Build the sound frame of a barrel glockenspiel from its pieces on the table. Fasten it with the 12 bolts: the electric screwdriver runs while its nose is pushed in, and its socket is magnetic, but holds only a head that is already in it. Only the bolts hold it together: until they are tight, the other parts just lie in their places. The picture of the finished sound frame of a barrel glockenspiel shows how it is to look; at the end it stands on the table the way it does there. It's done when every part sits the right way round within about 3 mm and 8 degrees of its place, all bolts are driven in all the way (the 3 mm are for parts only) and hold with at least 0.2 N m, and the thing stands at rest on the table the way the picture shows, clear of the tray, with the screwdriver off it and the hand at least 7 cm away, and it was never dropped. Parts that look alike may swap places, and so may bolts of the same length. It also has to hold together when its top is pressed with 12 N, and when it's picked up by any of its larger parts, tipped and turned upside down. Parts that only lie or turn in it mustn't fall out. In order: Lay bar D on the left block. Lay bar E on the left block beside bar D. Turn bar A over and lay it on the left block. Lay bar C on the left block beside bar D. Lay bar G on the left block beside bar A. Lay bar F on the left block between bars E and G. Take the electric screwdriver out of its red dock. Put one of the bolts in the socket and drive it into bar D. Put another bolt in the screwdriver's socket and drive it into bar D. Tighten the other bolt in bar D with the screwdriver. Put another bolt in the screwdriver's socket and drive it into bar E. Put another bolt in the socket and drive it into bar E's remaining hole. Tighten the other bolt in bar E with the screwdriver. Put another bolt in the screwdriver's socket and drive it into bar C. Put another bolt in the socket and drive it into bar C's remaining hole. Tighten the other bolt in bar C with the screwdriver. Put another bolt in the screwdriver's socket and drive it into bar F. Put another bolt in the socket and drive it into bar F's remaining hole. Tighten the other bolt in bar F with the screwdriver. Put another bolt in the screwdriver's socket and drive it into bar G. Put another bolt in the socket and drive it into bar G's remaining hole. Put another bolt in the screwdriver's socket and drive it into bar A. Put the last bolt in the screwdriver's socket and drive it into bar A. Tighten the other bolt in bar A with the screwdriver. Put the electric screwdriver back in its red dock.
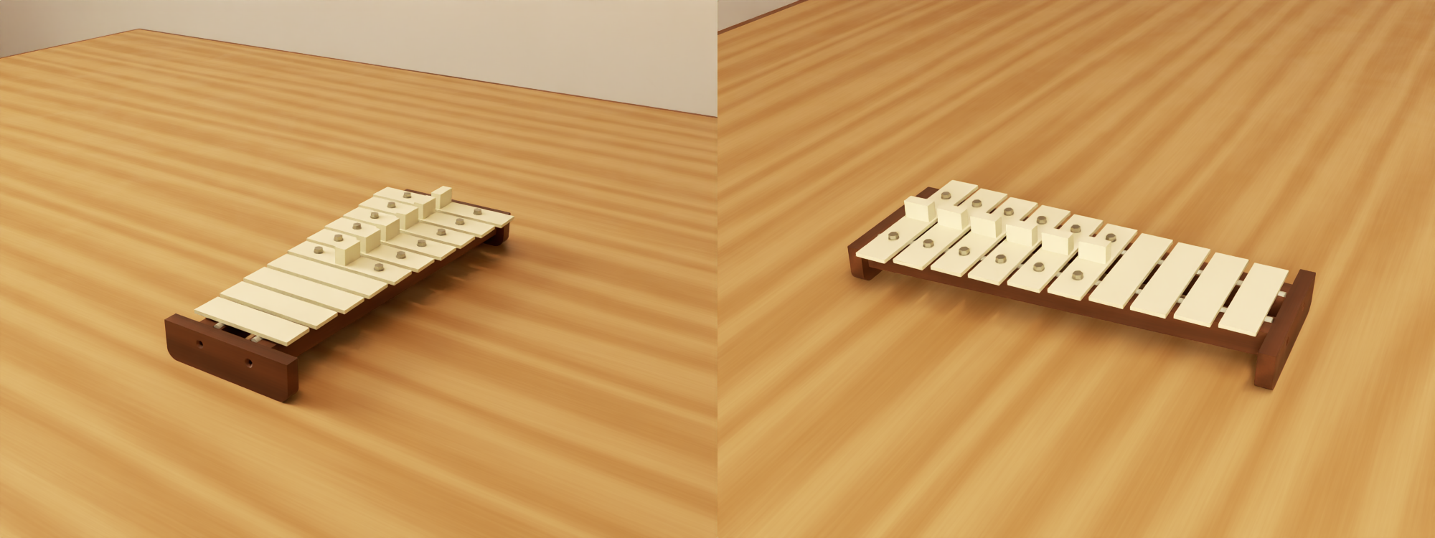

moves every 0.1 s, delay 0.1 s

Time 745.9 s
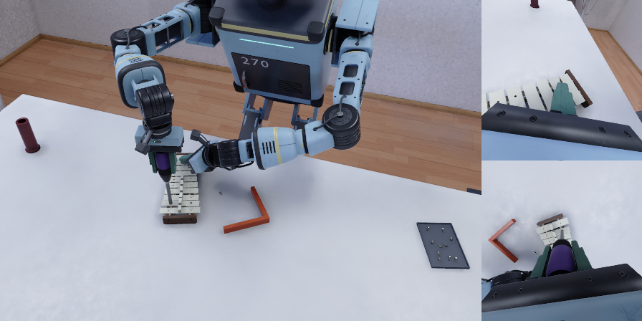C542 R453702463500600499400500507037e425653534 L457733508429553547555500583000e570683485

hold
hold
hold
hold
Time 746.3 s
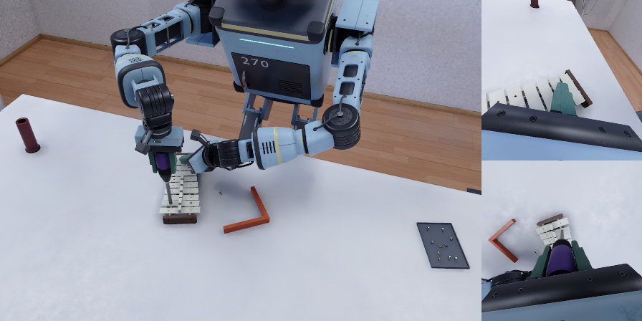C542 R453702463500600499400500507037e425653534 L457733508429553547555500583000e570683485

hold
hold
hold
hold
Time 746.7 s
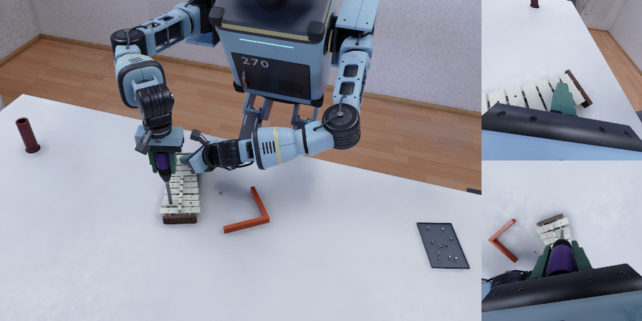C542 R453702463500600499400500507037e425653534 L457733508429553547555500583000e570683485

hold
hold
hold
hold
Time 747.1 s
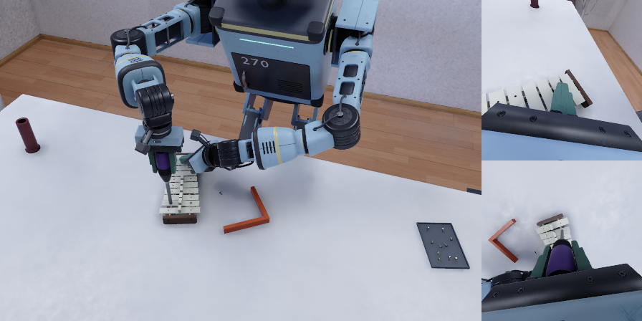C542 R453702463500600499400500507037e425653534 L457733508429553547555500583000e570683485

hold
hold
hold
hold
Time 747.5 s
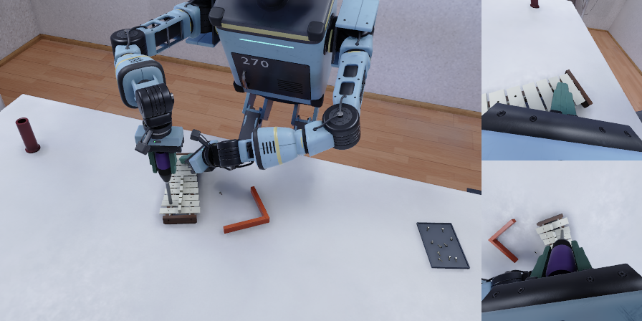C542 R453702463500600499400500507037e425653534 L457733508429553547555500583000e570683485

hold
hold
hold
hold
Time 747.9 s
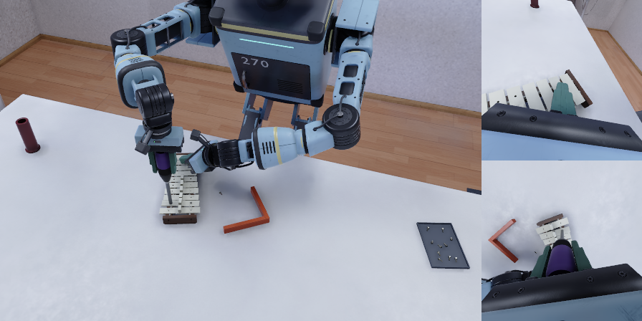C542 R453702463500600499400500507037e425653534 L457733508429553547555500583000e570683485

hold
hold
hold
hold
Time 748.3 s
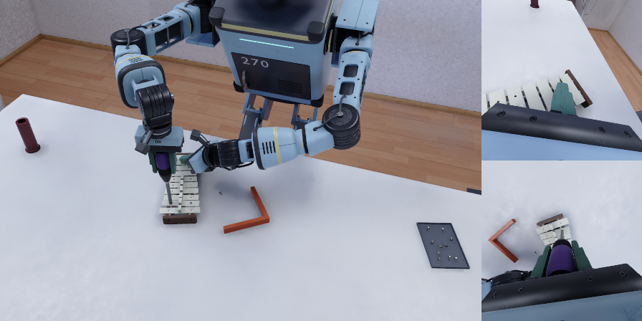C542 R453702463500600499400500507037e425653534 L457733508429553547555500583000e570683485

hold
hold
hold
hold
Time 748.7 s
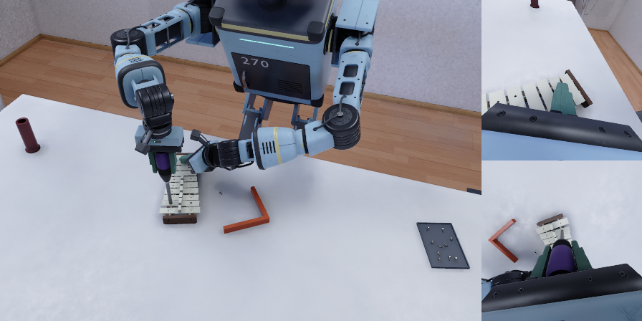C542 R453702463500600499400500507037e425653534 L457733508429553547555500583000e570683485

hold
hold
hold
hold
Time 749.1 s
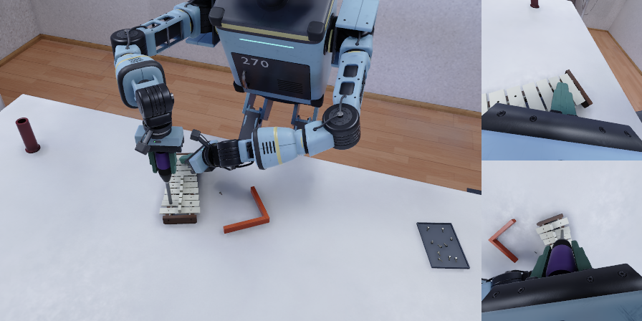C542 R453702463500600499400500507037e425653534 L457733508429553547555500583000e570683485

hold
hold
hold
hold
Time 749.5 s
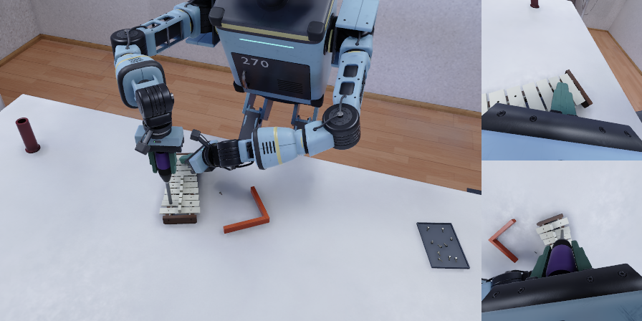C542 R453702463500600499400500507037e425653534 L457733508429553547555500583000e570683485

hold
hold
hold
hold
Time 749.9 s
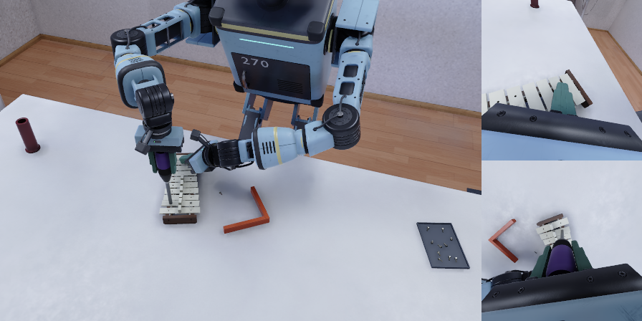C542 R453702463500600499400500507037e425653534 L457733508429553547555500583000e570683485

hold
hold
hold
hold
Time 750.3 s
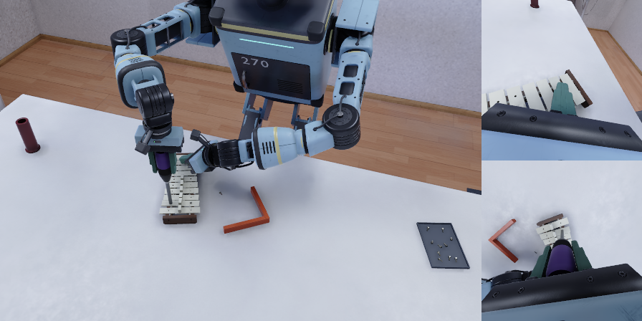C542 R453702463500600499400500507037e425653534 L457733508429553547555500583000e570683485

hold
hold
hold
hold
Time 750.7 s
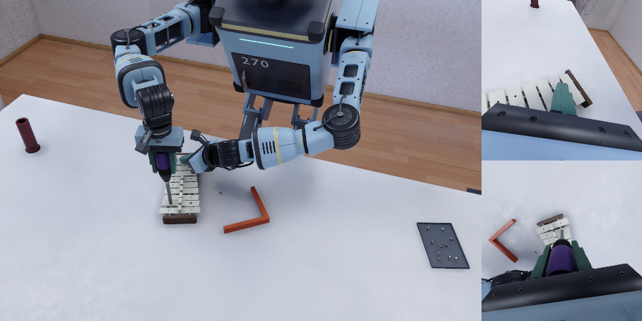C542 R453702463500600499400500507037e425653534 L457733508429553547555500583000e570683485

hold
hold
hold
hold
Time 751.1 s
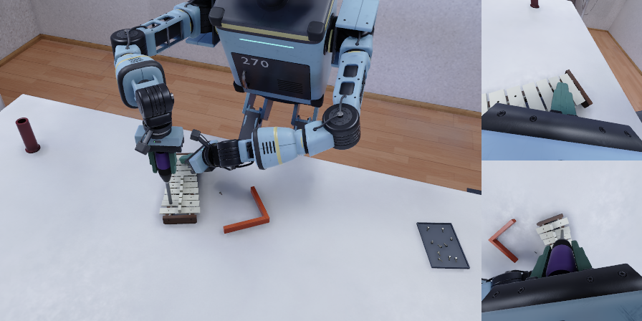C542 R453702463500600499400500507037e425653534 L457733508429553547555500583000e570683485

hold
hold
hold
hold
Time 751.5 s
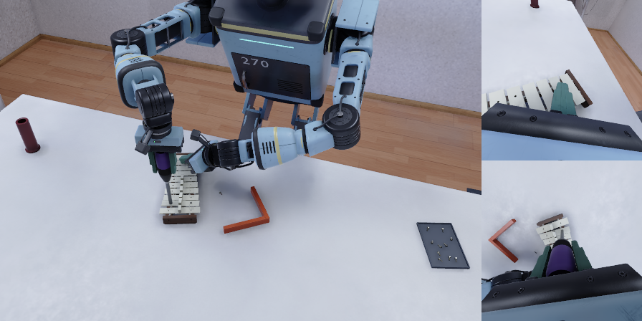C542 R453702463500600499400500507037e425653534 L457733508429553547555500583000e570683485

hold
hold
hold
hold
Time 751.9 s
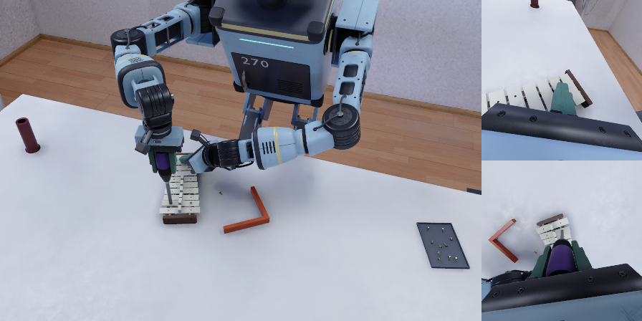C542 R453702463500600499400500507037e425653534 L457733508429553547555500583000e570683485

hold
hold
hold
hold
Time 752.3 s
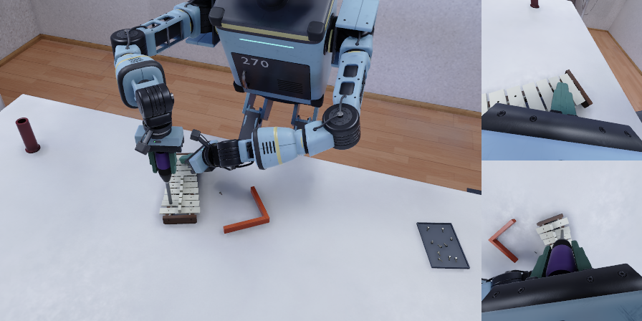C542 R453702463500600499400500507037e425653534 L457733508429553547555500583000e570683485

hold
hold
hold
hold
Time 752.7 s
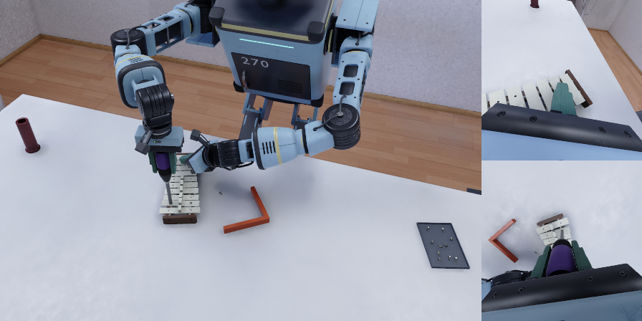C542 R453702463500600499400500507037e425653534 L457733508429553547555500583000e570683485

hold
hold
hold
hold
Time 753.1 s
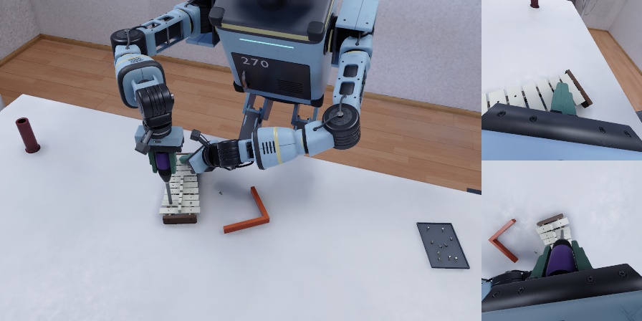C542 R453702463500600499400500507037e425653534 L457733508429553547555500583000e570683485

hold
hold
hold
hold
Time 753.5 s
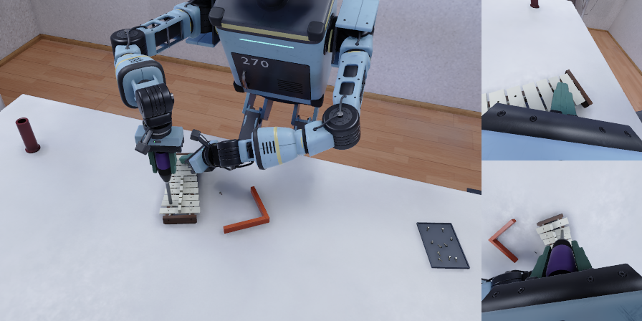C542 R453702463500600499400500507037e425653534 L457733508429553547555500583000e570683485

hold
hold
hold
hold
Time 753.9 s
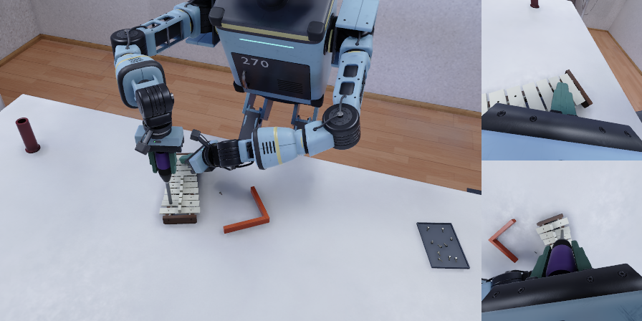C542 R453702463500600499400500507037e425653534 L457733508429553547555500583000e570683485

hold
hold
hold
hold
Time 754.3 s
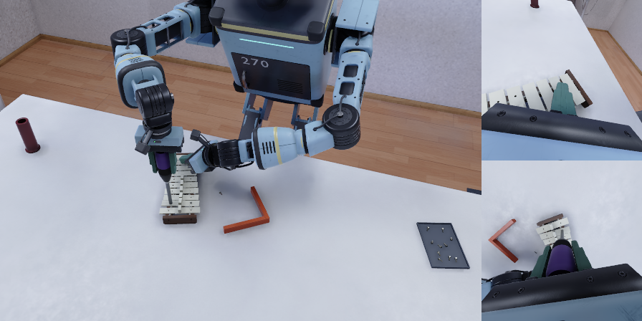C542 R453702463500600499400500507037e425653534 L457733508429553547555500583000e570683485

hold
hold
hold
hold
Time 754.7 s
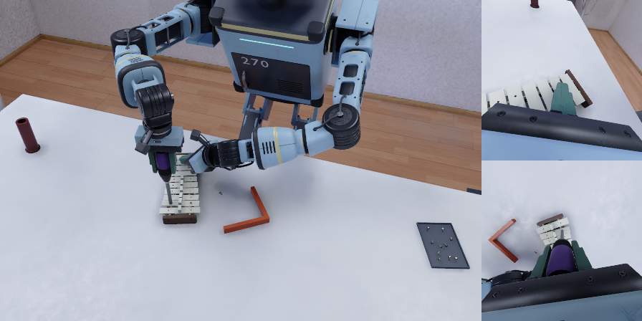C542 R453702463500600499400500507037e425653534 L457733508429553547555500583000e570683485

hold
hold
hold
hold
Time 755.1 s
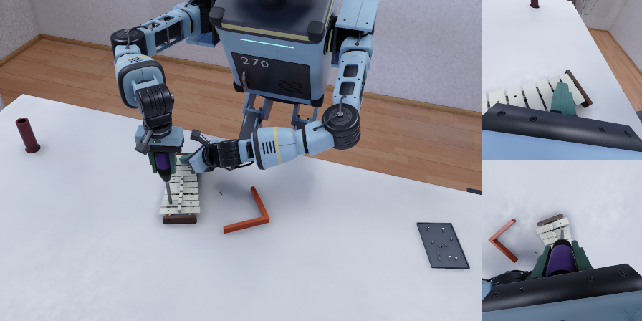C542 R453702463500600499400500507037e425653534 L457733508429553547555500583000e570683485

hold
hold
hold
hold
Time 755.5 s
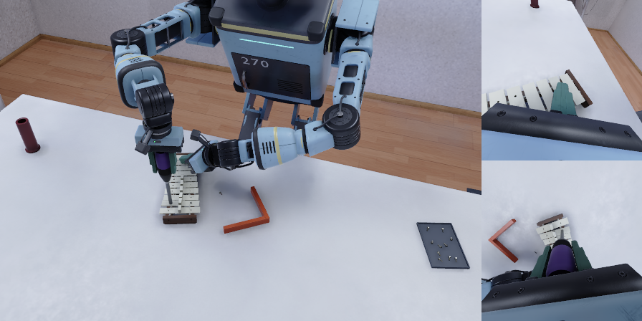C542 R453702463500600499400500507037e425653534 L457733508429553547555500583000e570683485

hold
hold
hold
hold
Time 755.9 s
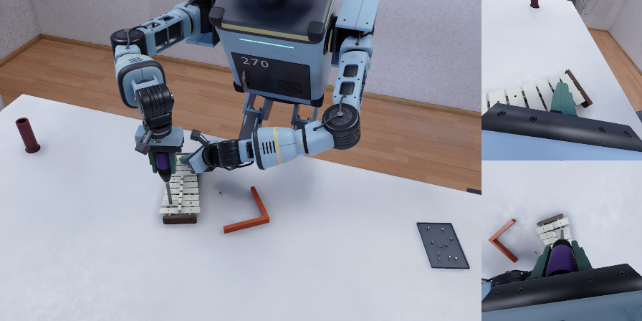C542 R453702463500600499400500507037e425653534 L457733508429553547555500583000e570683485

hold
hold
hold
hold
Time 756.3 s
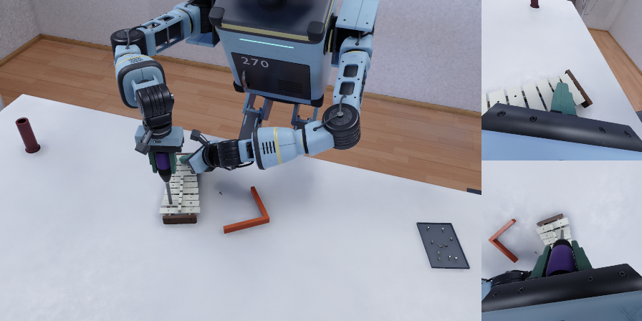C542 R453702463500600499400500507037e425653534 L457733508429553547555500583000e570683485

hold
hold
hold
hold
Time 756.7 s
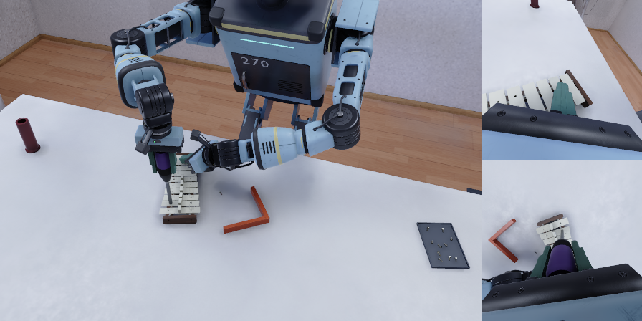C542 R453702463500600499400500507037e425653534 L457733508429553547555500583000e570683485

hold
hold
hold
hold
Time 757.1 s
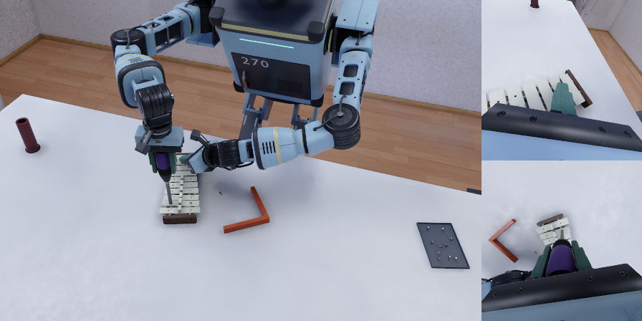C542 R453702463500600499400500507037e425653534 L457733508429553547555500583000e570683485

hold
hold
hold
hold
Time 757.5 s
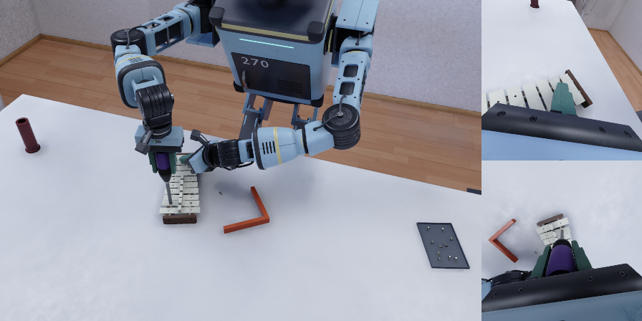C542 R453702463500600499400500507037e425653534 L457733508429553547555500583000e570683485

hold
hold
hold
hold
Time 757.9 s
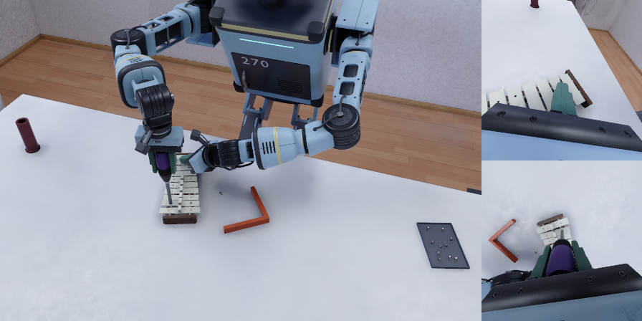C542 R453702463500600499400500507037e425653534 L457733508429553547555500583000e570683485

hold
hold
hold
hold
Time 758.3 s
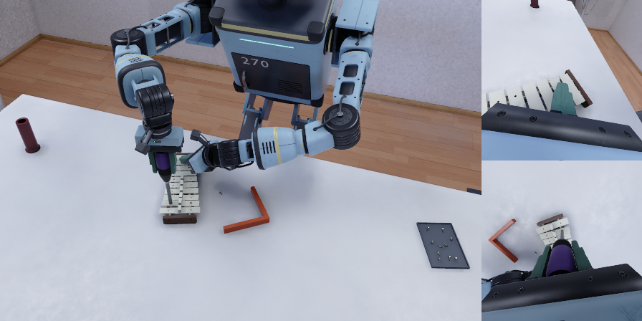C542 R453702463500600499400500507037e425653534 L457733508429553547555500583000e570683485

hold
hold
hold
hold
